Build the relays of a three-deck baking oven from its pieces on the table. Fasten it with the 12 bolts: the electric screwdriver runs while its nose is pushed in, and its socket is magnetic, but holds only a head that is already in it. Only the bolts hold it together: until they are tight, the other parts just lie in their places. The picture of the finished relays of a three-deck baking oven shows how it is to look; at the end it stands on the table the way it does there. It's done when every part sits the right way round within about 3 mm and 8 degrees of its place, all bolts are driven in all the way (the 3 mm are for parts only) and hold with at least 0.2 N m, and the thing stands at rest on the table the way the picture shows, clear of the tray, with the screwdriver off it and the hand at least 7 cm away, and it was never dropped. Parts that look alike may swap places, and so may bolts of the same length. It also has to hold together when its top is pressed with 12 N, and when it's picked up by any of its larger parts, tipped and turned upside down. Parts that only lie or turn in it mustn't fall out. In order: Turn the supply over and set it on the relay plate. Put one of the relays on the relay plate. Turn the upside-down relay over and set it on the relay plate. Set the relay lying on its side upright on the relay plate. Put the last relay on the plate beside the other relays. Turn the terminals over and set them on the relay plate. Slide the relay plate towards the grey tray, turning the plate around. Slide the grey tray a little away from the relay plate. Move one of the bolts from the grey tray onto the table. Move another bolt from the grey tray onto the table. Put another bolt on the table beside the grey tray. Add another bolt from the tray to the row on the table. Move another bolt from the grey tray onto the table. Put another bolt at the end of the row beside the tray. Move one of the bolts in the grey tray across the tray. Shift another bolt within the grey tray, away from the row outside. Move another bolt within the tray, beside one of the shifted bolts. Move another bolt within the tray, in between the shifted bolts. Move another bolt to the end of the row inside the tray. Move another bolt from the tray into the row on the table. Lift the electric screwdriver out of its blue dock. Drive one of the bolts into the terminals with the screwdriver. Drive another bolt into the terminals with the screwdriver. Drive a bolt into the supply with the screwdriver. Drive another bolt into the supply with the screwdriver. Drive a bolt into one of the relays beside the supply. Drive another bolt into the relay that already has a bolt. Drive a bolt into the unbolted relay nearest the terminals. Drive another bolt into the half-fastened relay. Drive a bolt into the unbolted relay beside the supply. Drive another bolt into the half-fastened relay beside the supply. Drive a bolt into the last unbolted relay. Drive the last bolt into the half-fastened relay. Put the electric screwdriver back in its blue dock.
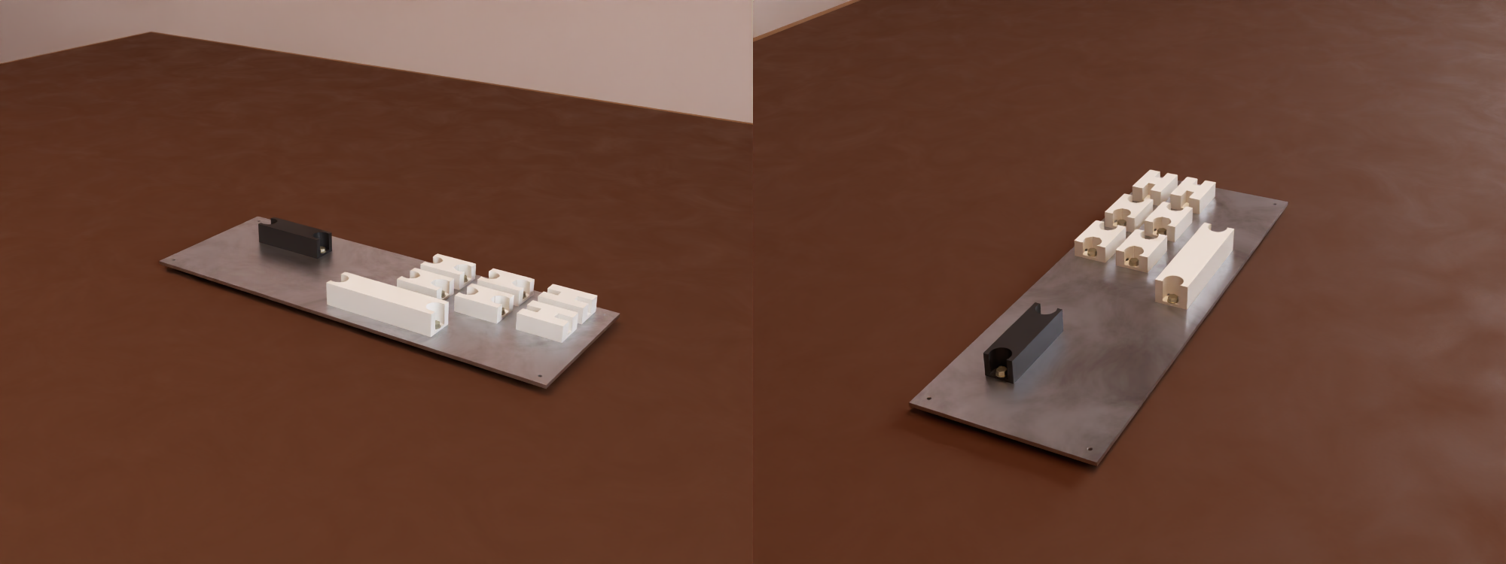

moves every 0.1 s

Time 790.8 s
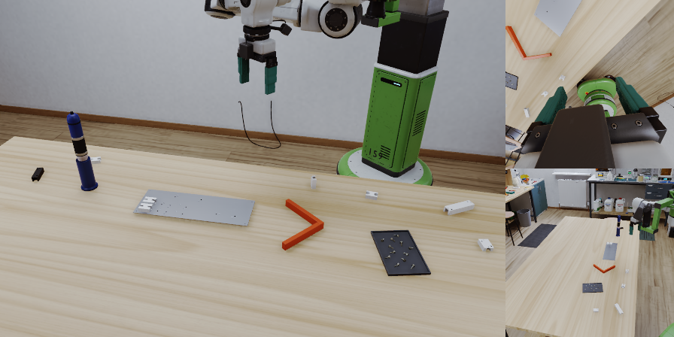C532 R502611531500600500434500575094e475571610

hold
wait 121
R504500497500499499500e499496497
R508501493501497498500e498490492
R515503486501495497500e497483482
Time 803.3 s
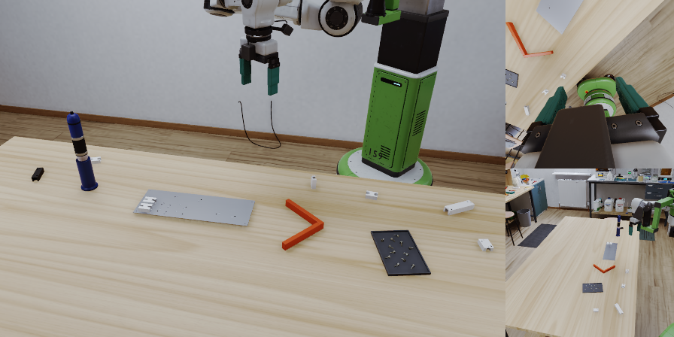C532 R505612529502600501432501573094e474569608

R522505479502493495500
R527505469503490494500
R529507461503489493500
R528509456503489493500
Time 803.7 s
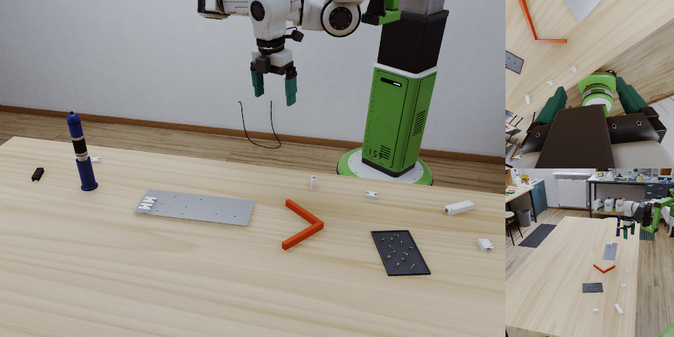C532 R516614514511599506423504563094e471567590

R526510454504489493500
R525510452504490494500e506505437
R526509452504490494500
R528509454504490495500
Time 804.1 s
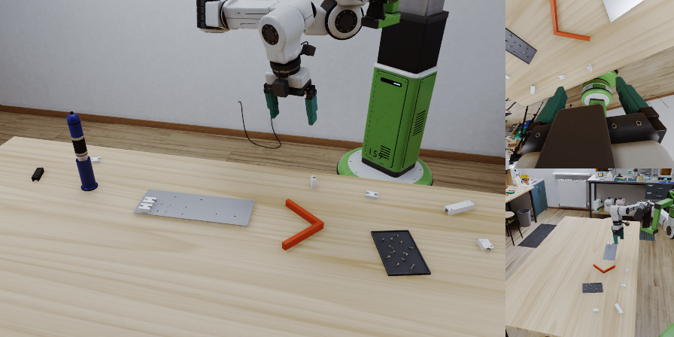C532 R526618494518597515414508551094e473570563

R531509457505490495500
R535510463505490496500
R539511468505490496500e525506447
R543512471506490497500
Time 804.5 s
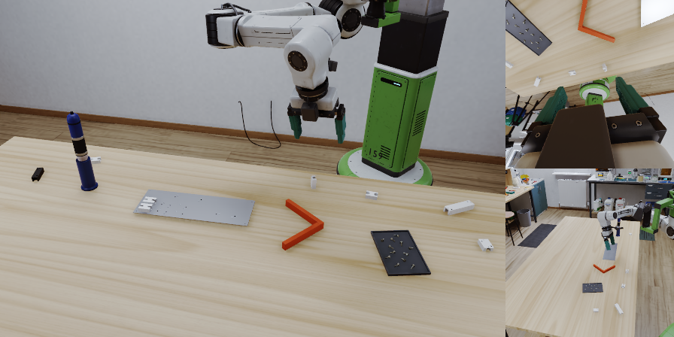C532 R542623479521594526408510539094e482573539

R545513473506489497500
R547513476506489497500
R548512478506490498500
R549512481506490498500e542506459
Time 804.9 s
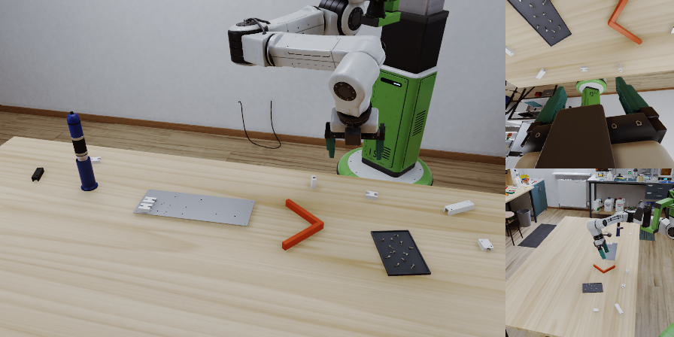C532 R562628468519590538404510525094e498578518

R549513486506490498500
R550514490506490499500e546497466
R551515493506490500500e548495469
R551514496505490500500
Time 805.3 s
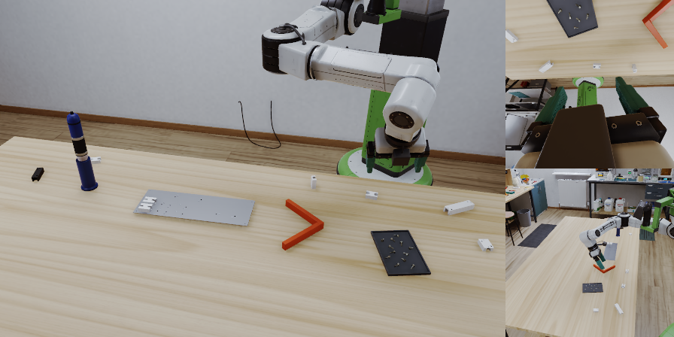C532 R583635464514586549401510511094e517577503

R550516501506490500500
R550516506506490501500
R549517511505490502500e548511484
R547519516505490502500
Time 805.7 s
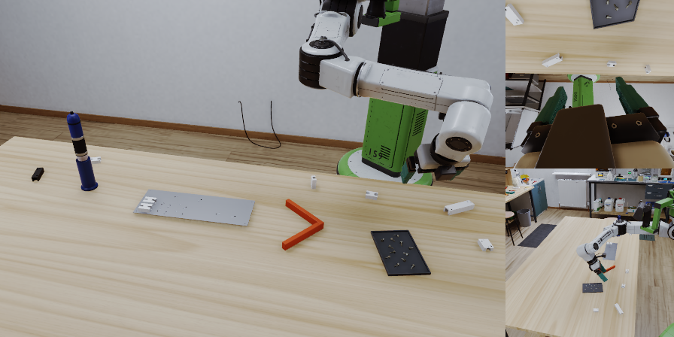C532 R604642467504581558400508497094e539583494

R545520521505491502500
R544520525505491502500e543512495
R543522526505490502500
R540524525504490503500
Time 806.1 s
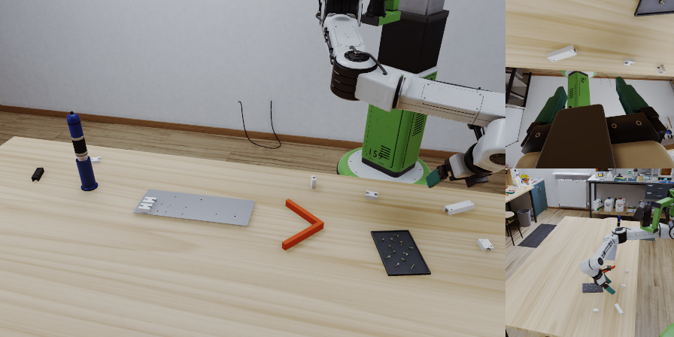C532 R622651477493576564402505483094e557588491

R536530525504490504500
R531532521504490504500e549510504
R527533517504490503500
R521529510502492503500e544512510
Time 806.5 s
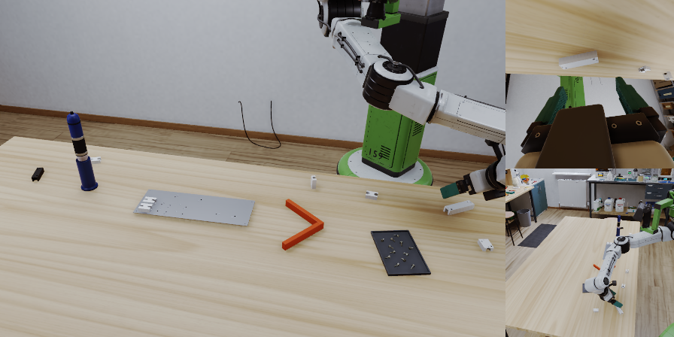C532 R635664485480572567405502469094e578595493

R514525507502494502500
R507517503
R504510501500499500500
hold
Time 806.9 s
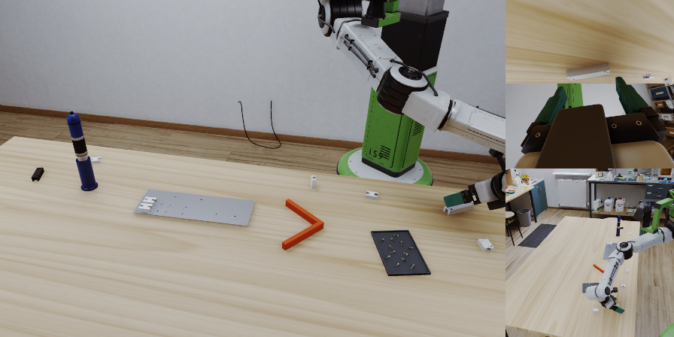C532 R638671486476570567406500465094e589599497

hold
hold
R500500500
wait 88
R500502500
R500504499
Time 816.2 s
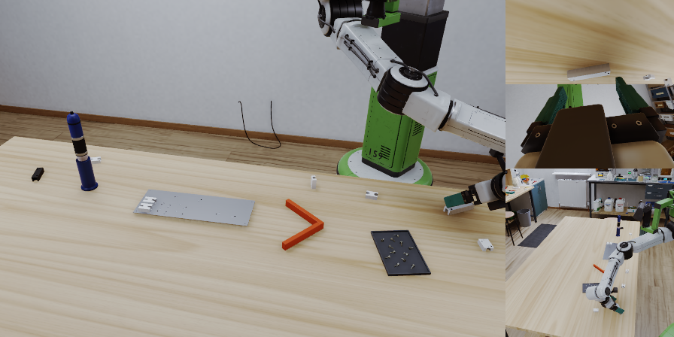C532 R638671486476571566406500465094e589600497

R500508499
R500510499
R500511500501501500500
R500509500
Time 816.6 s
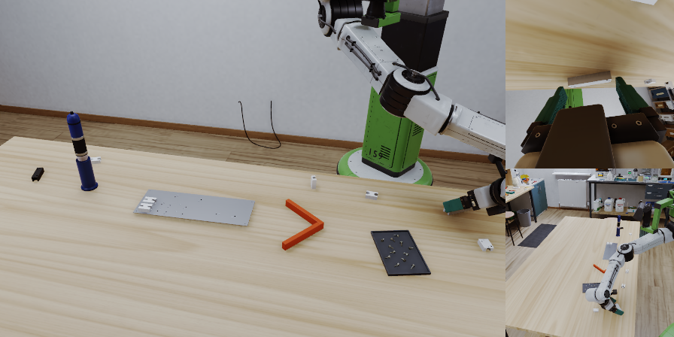C532 R638675486476570567406501466094e591602498

R500506500
R500504500
hold
hold
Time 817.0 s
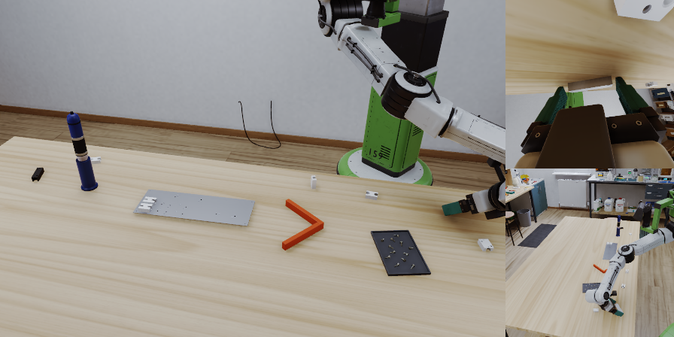C532 R638677486476570567406501466094e592603499

R500500500499500500477
hold
hold
hold
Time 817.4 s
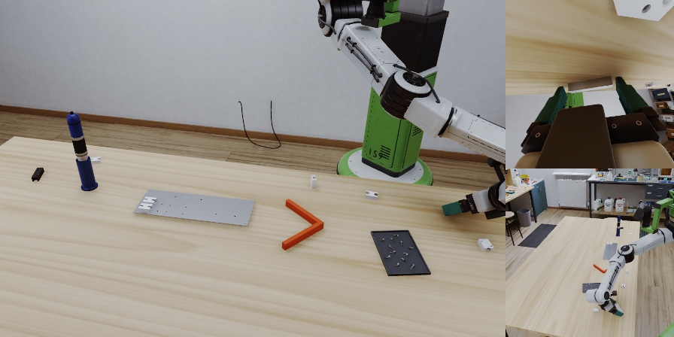C532 R638677486476571567406501466094e592603499

hold
hold
hold
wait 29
R500498500
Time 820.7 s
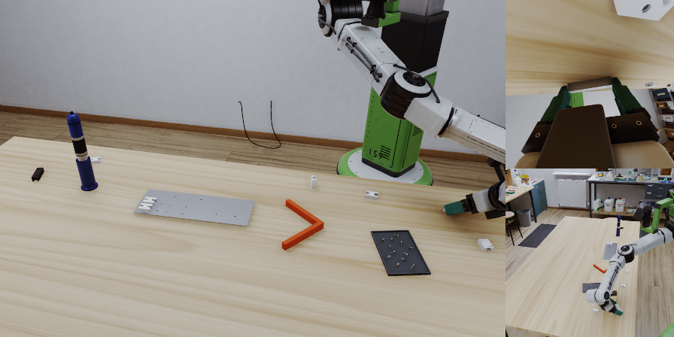C532 R638677486476571567406500466081e592603499

R500497500
R500494500501499498500
R500491501501497496500e493492496
R500488500501495490500
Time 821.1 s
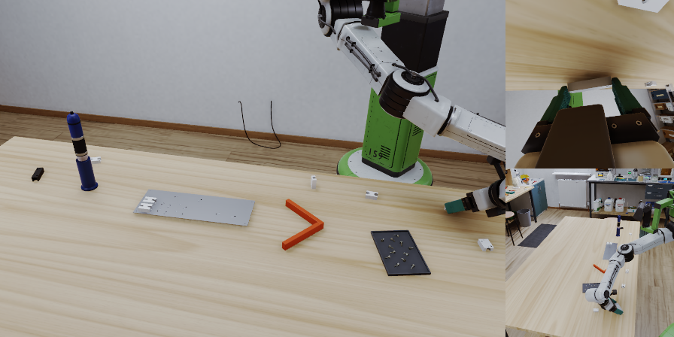C532 R638675486477571567407503464081e590602498

R499486500502492484500
R499487500502488477500
R498488500502485471500
R498489500501483468500
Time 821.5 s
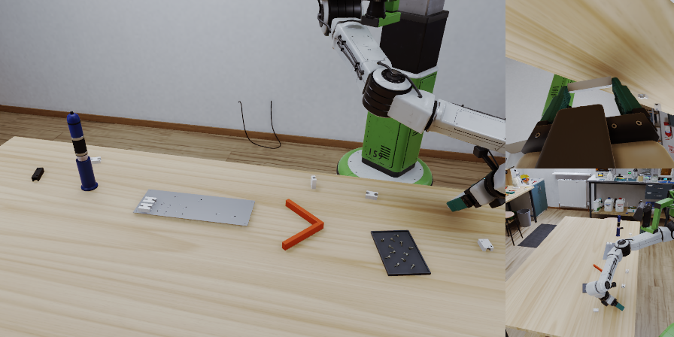C532 R638670486489575565420532450081e577600494

R499489500500482468500e463504497
R500490500498482468500
R500491500497482468500
R500493500495482468500
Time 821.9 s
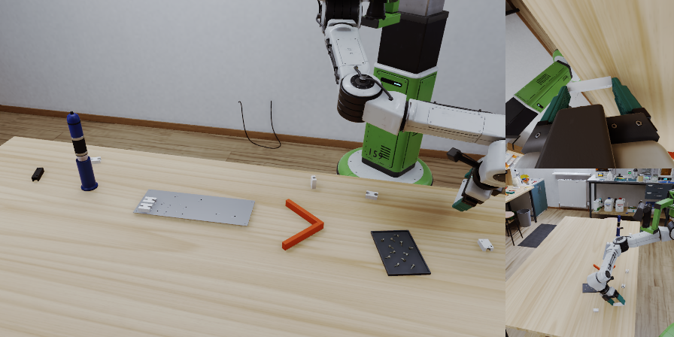C532 R637666486508577563458560432081e561604494

R499497500493482469500e471515507
R499502499491481470500
R500505499490481470500
R500509500488482470500
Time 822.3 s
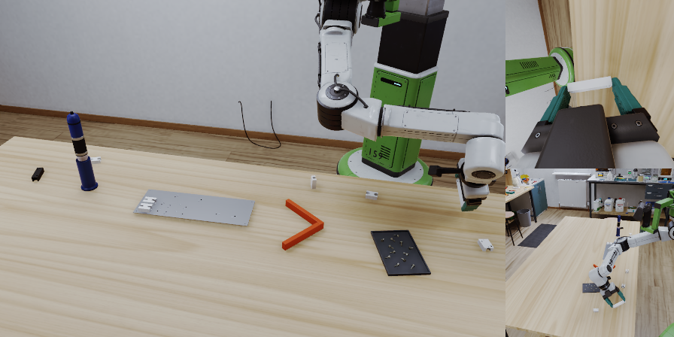C532 R637666485527577558507558419081e550611498

R499510500486482470500e475523516
R499511501485482471500
R499511501484483473500
R499511500484485476500
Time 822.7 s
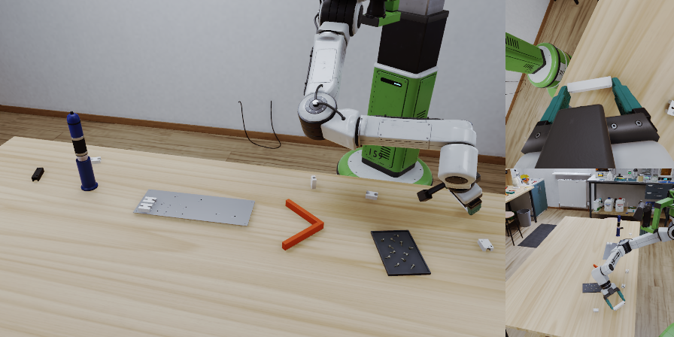C532 R637671486545574551548528417081e541622506

R499510500486487479500
R500510500490491485500e492514511
R500509500493494491500
R500508499496497496500
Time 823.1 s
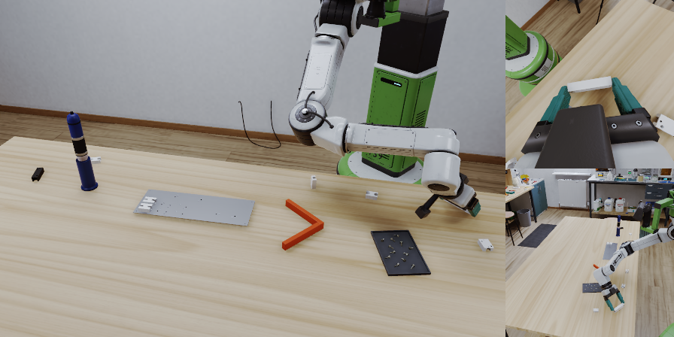C532 R637675485554570546563502422081e537628511

R500506499
R500505500500500499500
R500503501
R500501501500500500500
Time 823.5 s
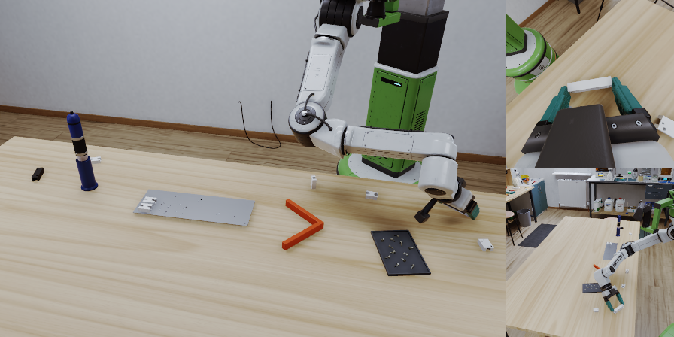C532 R637677485555570546564500423080e537630512

hold
hold
R500500500
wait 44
R500500500500500500514
hold
hold
hold
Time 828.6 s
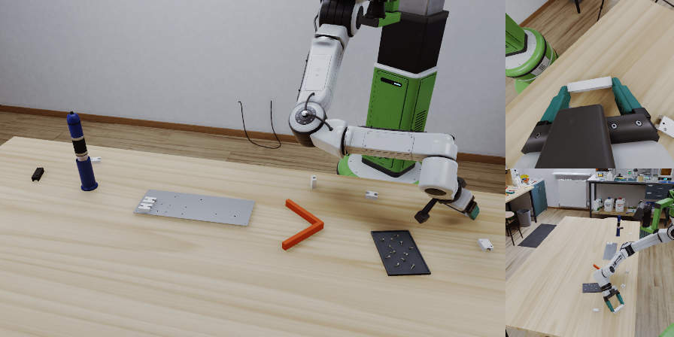C532 R637677485555570546564500423085e537630512

hold
hold
R500499500
R500497500
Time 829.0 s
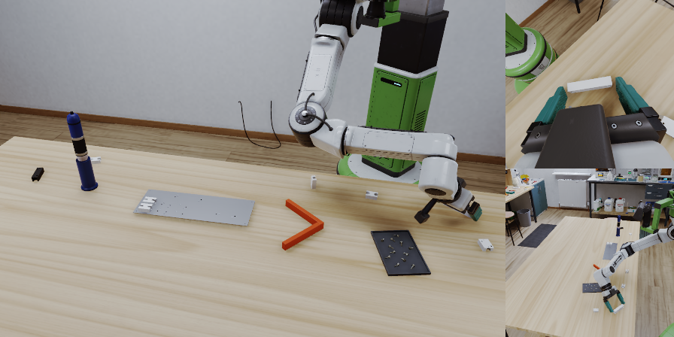C532 R637677485555570546564500423094e537630512

R500494500
R500490501
R500488501499499502500
R501486502499498505500
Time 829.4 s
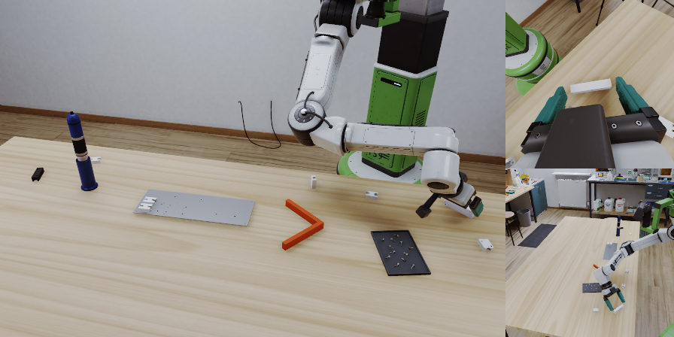C532 R637673485553571546564501423094e537628511

R501486505499496509500
R500488509499495513500
R499491511498494516500
R499492514497494517500e515474481
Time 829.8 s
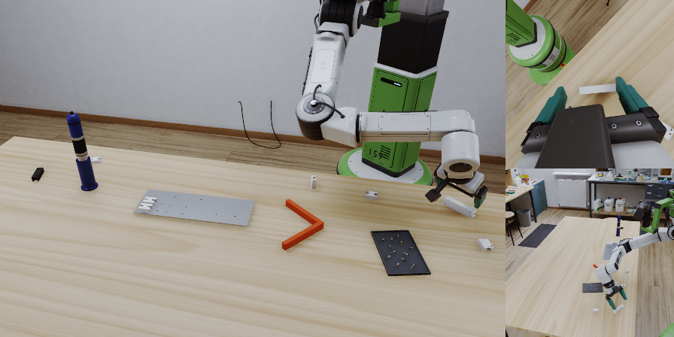C532 R637669489535581547569512428094e541621505

R498492516496494518500
R497492516495494519500
R496493514494495518500
R495493511493495518500
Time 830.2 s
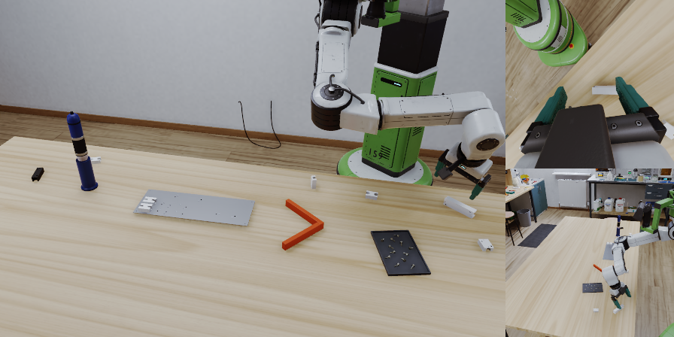C532 R635666496508590542569525432094e548610498

R495493507492496518500
R496492504490496517500
R495493502489496516500
R496495501488496516500e525476492
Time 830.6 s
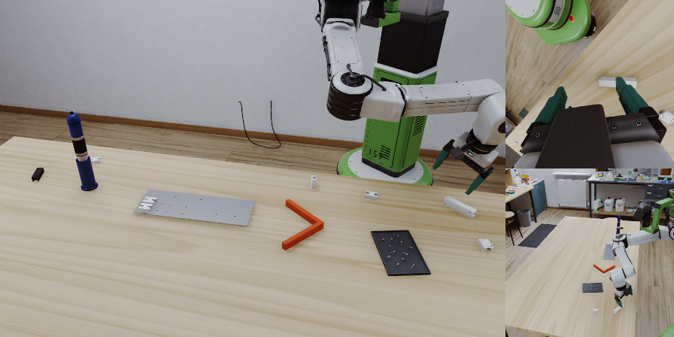C532 R633663497483594529566532432094e557602494

R498497499487497515500e528467491
R499499497486497514500e529468493
R499501495485497513500
R501503494484497512500
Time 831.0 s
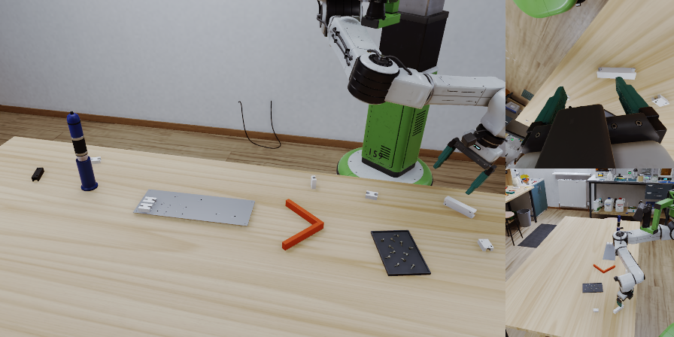C532 R633663496463593507562530428094e569590491

R503505492483497511500
R505507490482498510500e530494504
R507507488482498508500
R509508488481497507500e527506506
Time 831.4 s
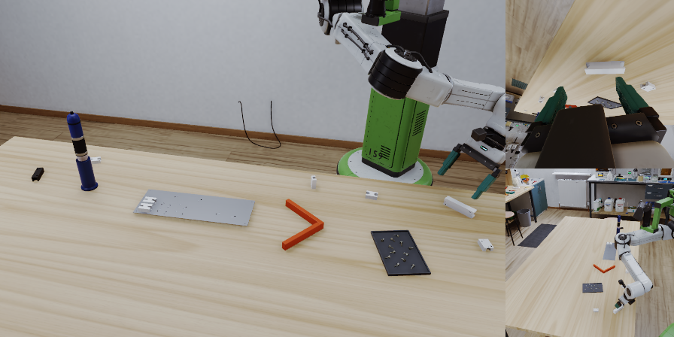C532 R635666491451585483561520423094e581588493

R508509489481497506500
R507507491481497505500
R506506493483497504500
R505508496487498503500e520500507
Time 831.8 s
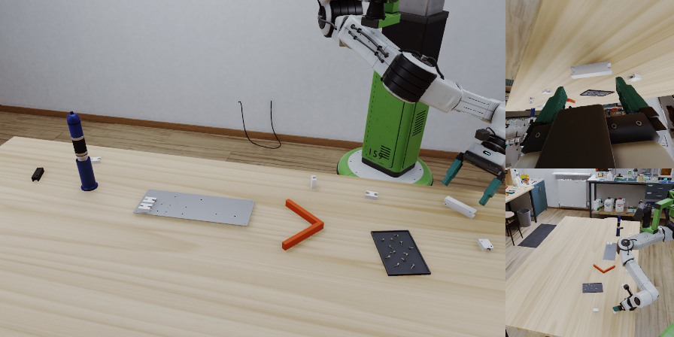C532 R638669487446574460563504423094e591591496

R503507498491499502500
R501505499495499501500
R500504500
hold
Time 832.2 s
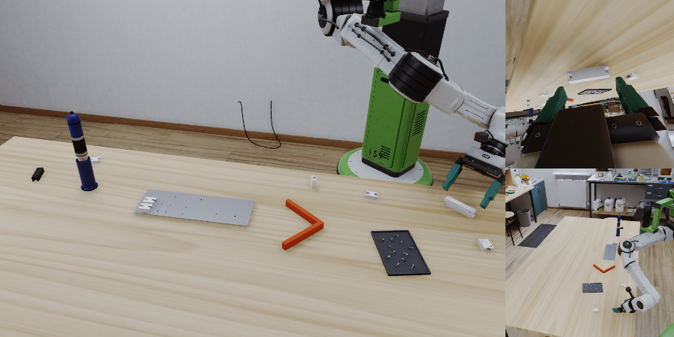C532 R639671487445571455564500423094e595592497

hold
hold
hold
hold
hold
hold
hold
hold
hold
hold
hold
R500500500
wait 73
R500501500
R500502500
R500505500e504498501
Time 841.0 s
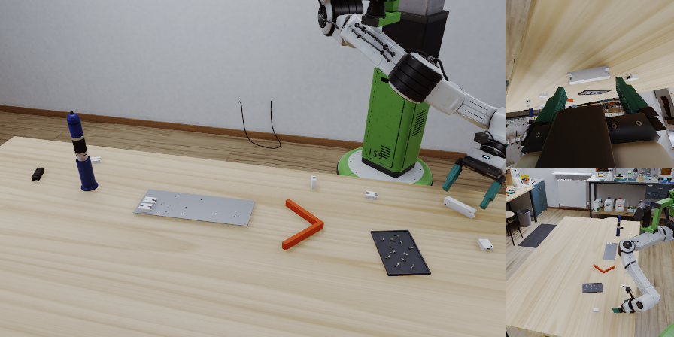C532 R639672487445571455564501423094e595592497

R500508500
R500510501e507498502
R500511501e508497502
R500508500
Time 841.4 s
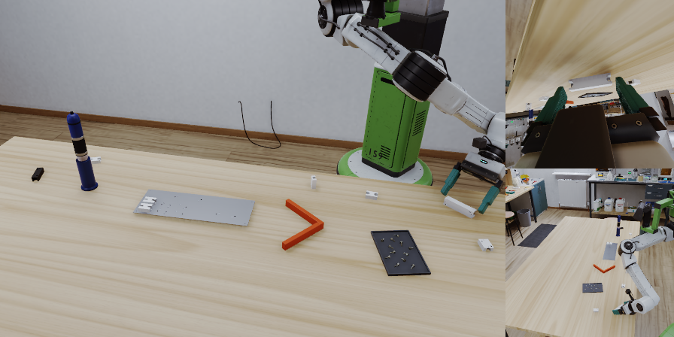C532 R639676487445571455564501423094e598591498

R500506499
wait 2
R500500500
R500500500500500500477
hold
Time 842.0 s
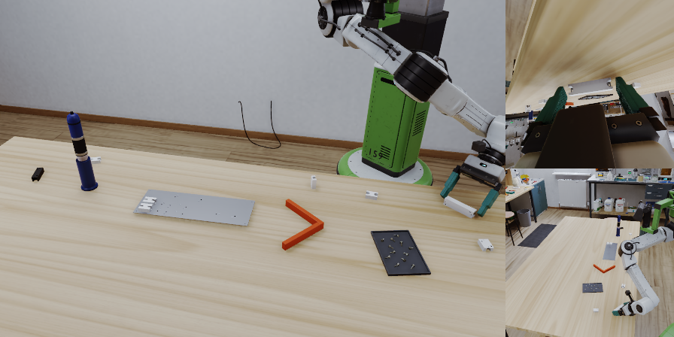C532 R639678487445571455564501423094e598592498

hold
hold
hold
hold
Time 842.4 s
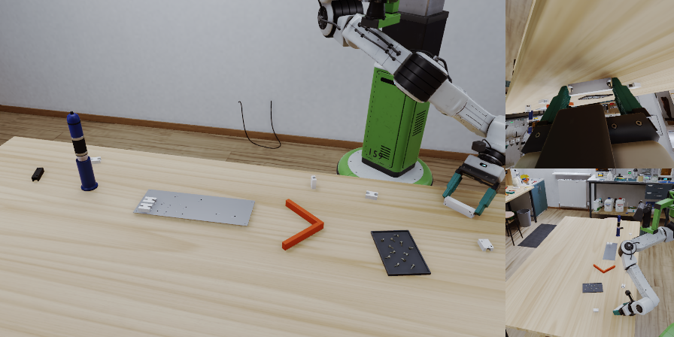C532 R639678487445571455564501423081e598592498

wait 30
R500498500
R500497500
R497493500500501499500
R492490499501503498500
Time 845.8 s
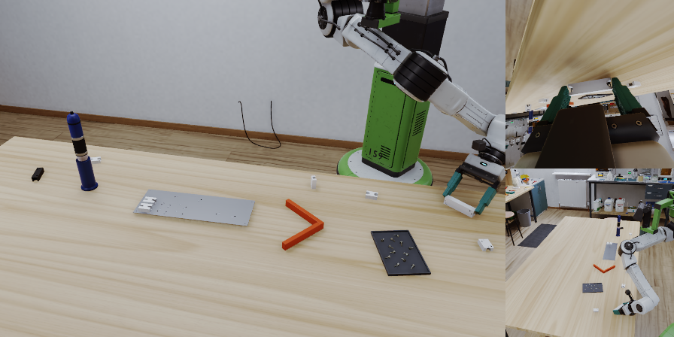C532 R638676487446571455564500423080e597591498

R481486497502507496500e472496490
R471484496504511494500e457499487
R461485492505514492500
R456488488506517490500
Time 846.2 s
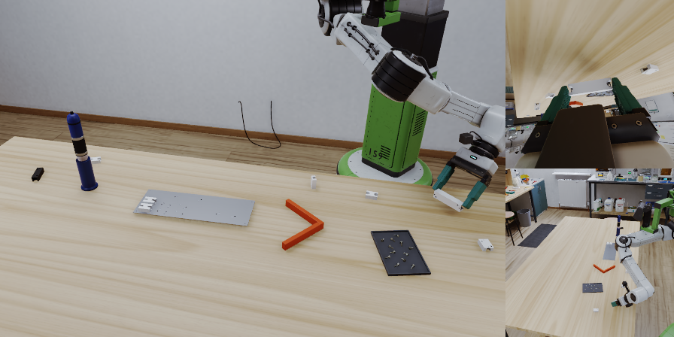C532 R627670485447578467552499415080e581589493

R453491483506518489500
R453494479505519488500e436486497
R452496477504519487500
R451496475503519487500e435490507
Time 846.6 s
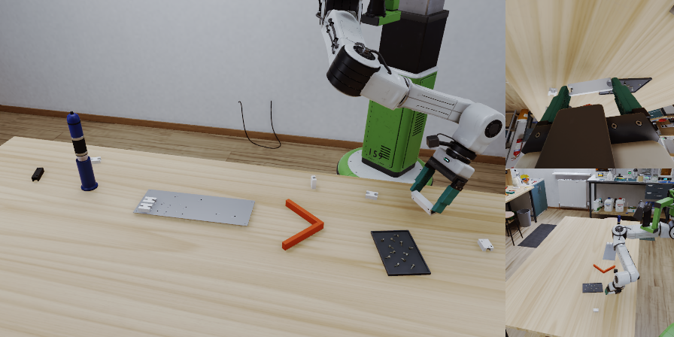C532 R607667477455588486527499404080e553585491

R451497478502520487500
R453496481501521486500
R452496485500521485500
R450497488499521485500
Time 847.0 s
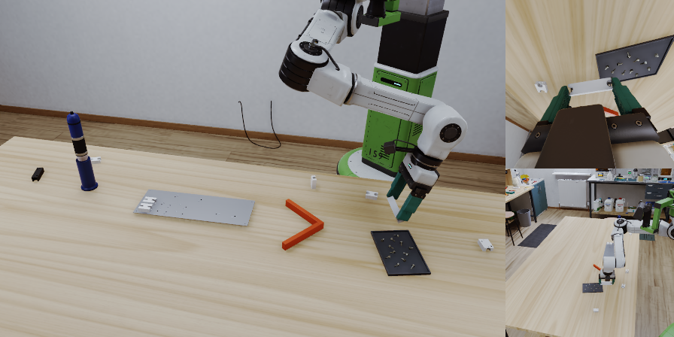C532 R586666469472596499496498400080e526585499

R448498492497522486500
R447499493496522486500
R447499494496521486500
R447498494495522487500
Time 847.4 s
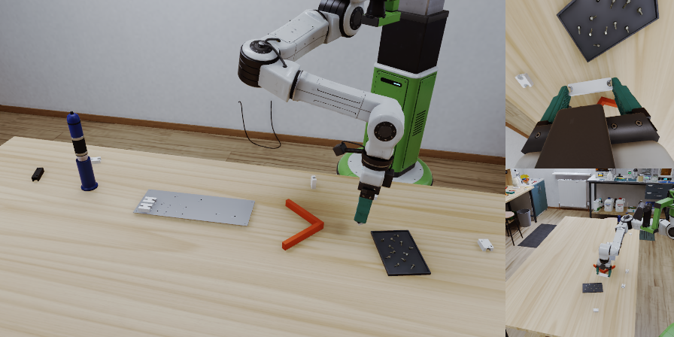C532 R564666465493600500465497407080e501589516

R447497495494522488500
R447497496493521488500
R446499499492520489500
R445500501491520490500e471512555
